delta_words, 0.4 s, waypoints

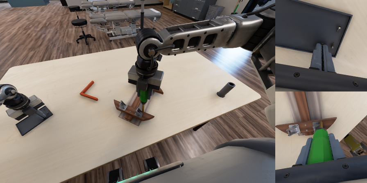R 28 324 253, 0 100 0, 94 0 -34, 33. L -526 501 242, 0 100 0, 59 0 81, 2. Base. Head -15 50. Camera 521, 0 77 64, 100 0 0

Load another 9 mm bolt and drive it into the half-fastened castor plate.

R down 8 tipaway 0 close 10 L right 15 up 46 tipaway 2 cw 4 tipright 2 close 2 B500500500
